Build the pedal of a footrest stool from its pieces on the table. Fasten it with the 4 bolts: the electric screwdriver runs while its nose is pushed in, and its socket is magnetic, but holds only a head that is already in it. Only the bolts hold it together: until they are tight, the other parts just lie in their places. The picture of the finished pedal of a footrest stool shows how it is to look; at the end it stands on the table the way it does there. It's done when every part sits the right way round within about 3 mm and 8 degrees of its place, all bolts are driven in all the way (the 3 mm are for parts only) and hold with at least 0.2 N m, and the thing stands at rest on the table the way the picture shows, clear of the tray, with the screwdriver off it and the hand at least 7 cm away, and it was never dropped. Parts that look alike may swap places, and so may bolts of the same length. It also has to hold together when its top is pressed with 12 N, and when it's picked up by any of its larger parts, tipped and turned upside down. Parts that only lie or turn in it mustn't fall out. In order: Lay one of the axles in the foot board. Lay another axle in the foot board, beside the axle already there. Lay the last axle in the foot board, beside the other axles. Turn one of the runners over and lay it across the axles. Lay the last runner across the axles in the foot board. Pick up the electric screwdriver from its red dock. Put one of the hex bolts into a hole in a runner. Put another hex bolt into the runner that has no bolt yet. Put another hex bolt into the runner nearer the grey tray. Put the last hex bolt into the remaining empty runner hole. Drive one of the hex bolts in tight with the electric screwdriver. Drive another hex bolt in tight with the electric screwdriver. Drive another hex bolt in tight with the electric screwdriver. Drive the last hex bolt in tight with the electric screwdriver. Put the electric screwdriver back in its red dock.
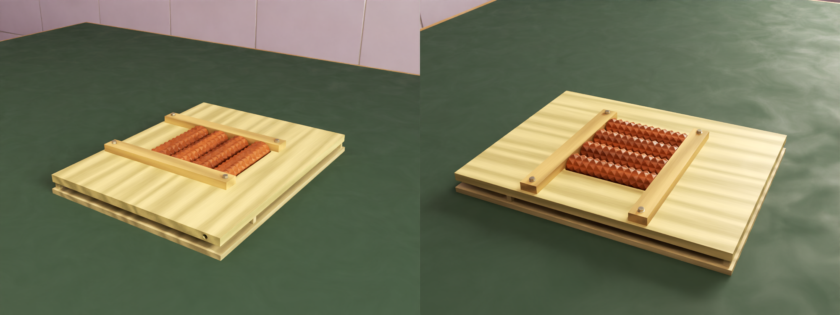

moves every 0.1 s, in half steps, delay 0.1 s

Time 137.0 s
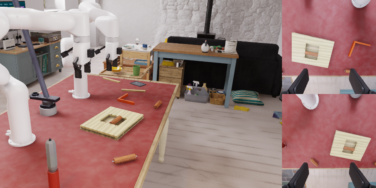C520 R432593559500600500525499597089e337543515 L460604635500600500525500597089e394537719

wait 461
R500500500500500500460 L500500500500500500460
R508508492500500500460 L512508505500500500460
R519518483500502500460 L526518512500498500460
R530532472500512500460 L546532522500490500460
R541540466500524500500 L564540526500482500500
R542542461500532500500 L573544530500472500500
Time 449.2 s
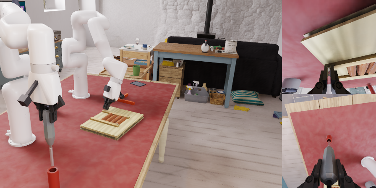C520 R424598451500600500406500535033e359535536 L451664627468589467567497426006e409537691

hold
hold
hold
hold
hold
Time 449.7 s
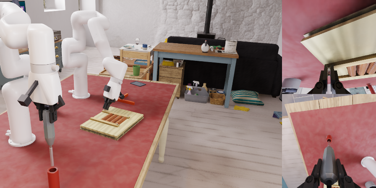C520 R424598451500600500406500535033e359535536 L451664627468589467567497426006e409537691

hold
hold
hold
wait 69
L500502500
L500504500500500500514
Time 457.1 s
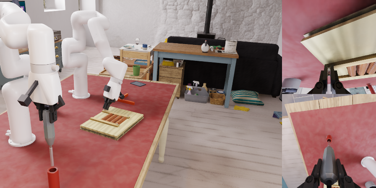C520 R424598451500600500406500535033e359535536 L451664627468589467567497426006e409537691

L500504500500500500507
hold
hold
L500500500
hold
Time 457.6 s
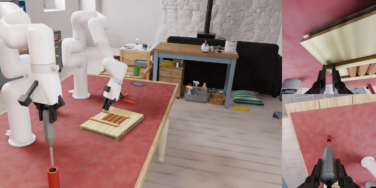C520 R424598451500600500406500535033e359535536 L451664627468589467567497426013e409537691

L500492500
L500474500
L506460509
L519452526
L534460549498504500500
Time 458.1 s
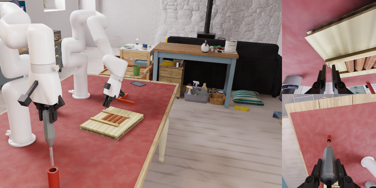C520 R424598451500600500406500535033e359535536 L453657629468589467567496426013e406536697

L552470570496512501500
L559486585492520500500
L562496586487528499500
L555504584483534498500
L551504578483536496500
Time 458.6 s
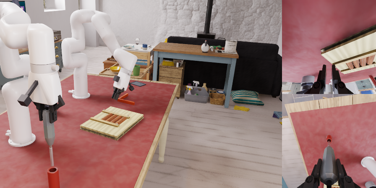C520 R424598451500600500406500535033e359535536 L466654649463586466552488415013e409536698

L544504574483536496500
L538502567483534496500
L539502571480534494500
L535502568480532494500
L533502568480532492500
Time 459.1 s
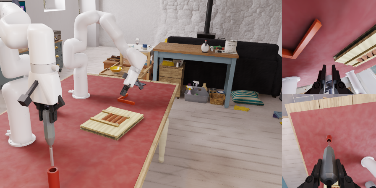C520 R424598451500600500406500535033e359535536 L477654667456582464523471407013e419539695

L530500567480532492500
L529498563480532492500
L528500565479532491500
L528498567477532489500
L523498564477530491500
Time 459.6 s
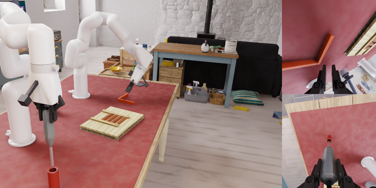C520 R424598451500600500406500535033e359535536 L484654685452579461493453412013e428542695

L523498564477530489500
L523498564479530489500
L523498562478530487500
L521498563478528487500
L520496565476528487500
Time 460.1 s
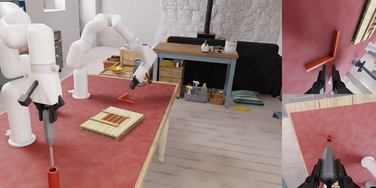C520 R424598451500600500406500535033e359535536 L490653702450576458465439429013e437547699

L519496561478528485500
L517498564478528485500
L519498561478528485500
L516498560475528483500
L517498562477526483500
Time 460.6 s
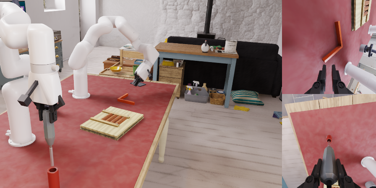C520 R424598451500600500406500535033e359535536 L495652717450574456441433455013e444552705

L515498564477526483500
L516500560477526481500
L514498560479524480500
L513498563479526480500
L512500559478526478500
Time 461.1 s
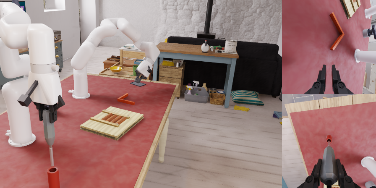C520 R424598451500600500406500535033e359535536 L499652734452574452422439484013e449557714

L510500559478524478500
L508500562480524478500
L510500559480526478500
L508502558480524478500
L506502562480524476500
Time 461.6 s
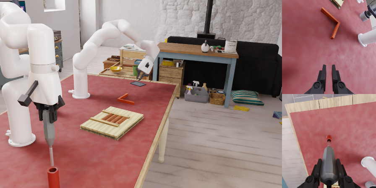C520 R424598451500600500406500535033e359535536 L501652749456574449411455513013e452563724

L506502560481524474500
L506502558481524474500
L504504561482522476500
L503506563484522475500
L506514570483524473500
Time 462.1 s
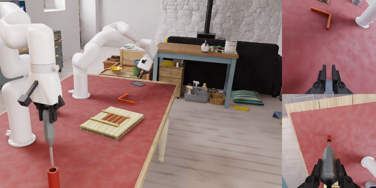C520 R424598451500600500406500535033e359535536 L502653765462575446409481538013e452571735

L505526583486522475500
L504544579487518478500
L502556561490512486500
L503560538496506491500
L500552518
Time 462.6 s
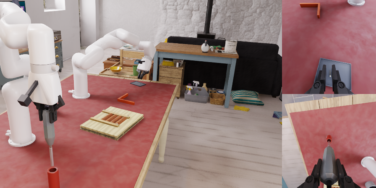C520 R424598451500600500406500535033e359535536 L503664782466575444414499551013e453589748

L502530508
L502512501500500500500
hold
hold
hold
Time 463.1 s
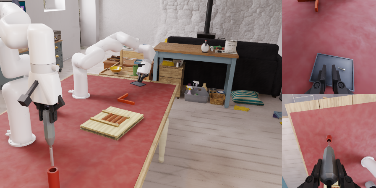C520 R424598451500600500406500535033e359535536 L503668783466576444414500551013e453592749

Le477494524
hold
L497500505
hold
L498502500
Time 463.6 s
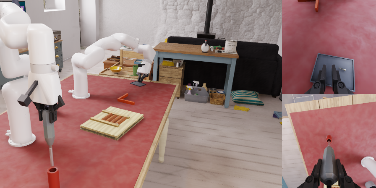C520 R424598451500600500407500536033e359535536 L504668783466576444414500551013e450591752

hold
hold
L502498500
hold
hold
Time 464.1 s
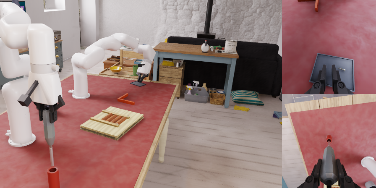C520 R424598451500600500406500535033e359535536 L504668783467576444414500551013e450591752

hold
hold
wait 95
L496496501502496500500
L490492502504488499500
L489490507505478497500
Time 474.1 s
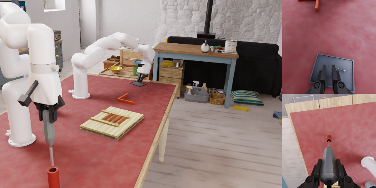C520 R424598451500600500406500535033e359535536 L503667783469576444412500548013e449587752

L491494504507470494500
L490498502507466494500
L493496504505464495500
L491500506503464495500
L491500506501464496500
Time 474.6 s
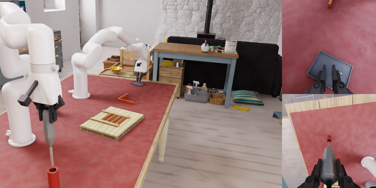C520 R424598451500600500406500535033e359535536 L500666784489580441402501520013e441573751

L493498504501464496500
L491500506499462496500
L491500504497464495500
L493498504495464495500
L495498503493464496500
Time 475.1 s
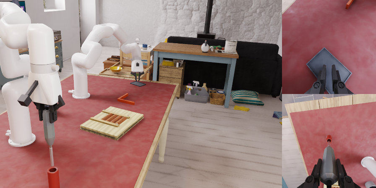C520 R424598451500600500406500535033e359535536 L498666785511579439401505488013e434565750

L492500502491464496500
L490500502491464496500
L492498502488466495500
L493500504486466495500
L488502503485466495500
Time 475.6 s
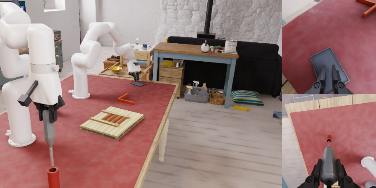C520 R424598451500600500406500535033e359535536 L496666786533572439410505457013e428561750

L493500504485468495500
L493502504483470496500
L492508502483474498500
L491510504487480497500
L494508501493490497500
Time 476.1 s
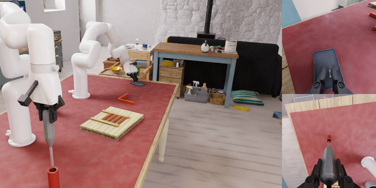C520 R424598451500600500406500535033e359535536 L494667787550563440423500436013e425560752

hold
L500500500
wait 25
L500502500
L500506500
L498510500
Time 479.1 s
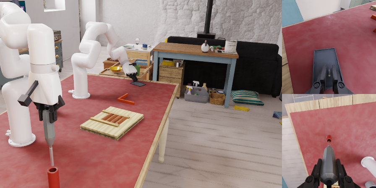C520 R424598451500600500406500535033e359535536 L494668787551562440424500435013e424561752

L498510500
L500508500
L500506500
L500506500
L500504500
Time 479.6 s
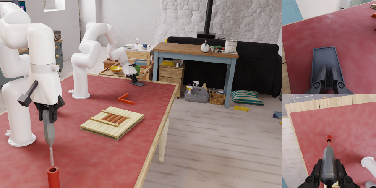C520 R424598451500600500406500535033e359535536 L493670787551562440424500435013e425562753

hold
hold
L500502500500500500487
hold
hold
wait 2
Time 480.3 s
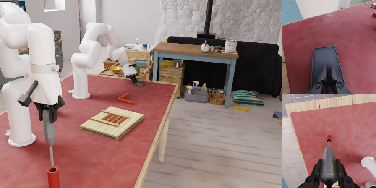C520 R424598451500600500406500535033e359535536 L494671787551562440424500435007e425562753

hold
hold
hold
L500498498
L500488498
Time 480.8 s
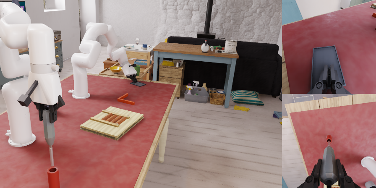C520 R424598451500600500406500535033e359535536 L494671787551562440424500435006e425562753

L500476500
L500470502
L500478500
L502488500
hold
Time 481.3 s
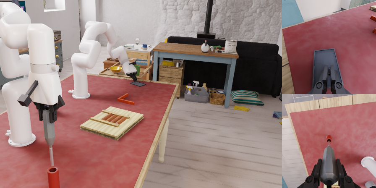C520 R424598451500600500406500535033e359535536 L493666787551562440424500435006e424559751

hold
hold
hold
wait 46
L499488496
L500470490
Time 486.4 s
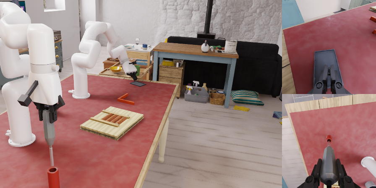C520 R424598451500600500406500535033e359535536 L494665787551562440424500435006e424559751

L505452468499498502500
L509446442497496507500
L512456411497494513500
L512470396496492519500
L511488382494490526500
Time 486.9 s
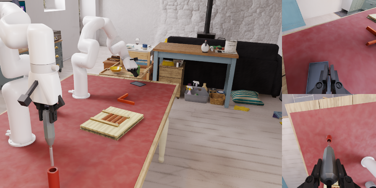C520 R424598451500600500406500535033e359535536 L496654770549564441427492432006e420547737

L512492384495486530500
L508496387495484532500
L505500384496484534500
L500502385496482534500
L497502390496480534500
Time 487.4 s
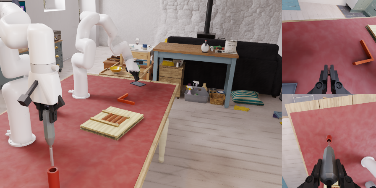C520 R424598451500600500406500535033e359535536 L498653740537574444443470423006e415539719

L491504393497480531500
L488498390497482531500
L481496394499480531500
L477496392500480533500
L473500393500480533500
